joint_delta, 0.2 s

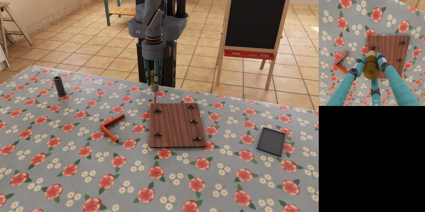R joints -37 22 30 119 -9 35 -53, 502 183 176, 2 0 -100, -87 50 -1, 40. Torso joints 803. Base. Camera 1403 489 766, -76 -24 -60, -29 96 -1

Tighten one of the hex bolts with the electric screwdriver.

R584379494519506482540490 B500500500
